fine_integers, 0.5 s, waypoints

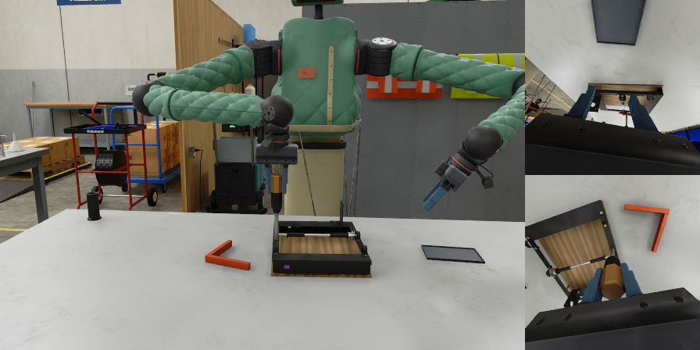R 750 -116 193, -2 0 -100, 0 -100 0, 30. L 702 300 154, -14 -55 -82, 96 -26 1, 60. Camera 1870 -38 475, -97 -10 -21, -10 99 0
74954,-11568,19349,31393,-5,-381,3034,70186,29981,15356,21420,16314,-6625,5961

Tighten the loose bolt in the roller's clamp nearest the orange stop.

74935,-11591,19216,31396,-18,-339,2074,70185,29972,15370,21425,16319,-6624,5961
